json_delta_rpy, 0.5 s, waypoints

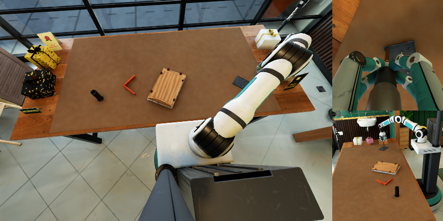R 501 -566 124, -6 -8 -100, 34 94 -9, 21, tips 0 -22 144, 17 -7 141, 10 13 141, -11 13 142, -20 -7 143. Base. Camera -1 177 837, 38 -4 -92, -10 -100 0

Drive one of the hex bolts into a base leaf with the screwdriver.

{"arm": {"position": {"x": 20.5, "y": 36.4, "z": -11.3}, "rotation": {"roll": -12.5, "pitch": 17.8, "yaw": 13.4}, "grip": 0.04, "thumb": {"thumb_x": -3.0, "thumb_y": 19.0, "thumb_z": -11.9}, "index": {"index_x": -23.0, "index_y": 3.9, "index_z": -16.0}, "middle": {"middle_x": -11.0, "middle_y": -14.9, "middle_z": -12.9}, "ring": {"ring_x": 11.0, "ring_y": -20.9, "ring_z": -16.9}, "little": {"little_x": 29.0, "little_y": 4.2, "little_z": -19.0}}, "base": {"forward": 0.2, "left": 0.2, "turn_left": 0.0}}
